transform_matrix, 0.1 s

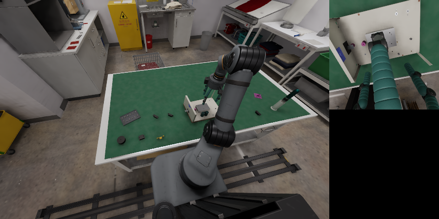R 483 -288 156, 0 1 -100, 53 -85 -1, 104. Base. Camera 12 153 773, 58 -13 -80, -22 -98 0
matrix: 0.848 0.529 -0.002 0.483 0.529 -0.848 0.006 -0.288 0.002 -0.006 -1.000 0.156; gripper: 0.104
base: 0.000 0.000 0.000

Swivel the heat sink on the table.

matrix: 0.849 0.529 -0.002 0.484 0.529 -0.849 0.006 -0.288 0.001 -0.007 -1.000 0.145
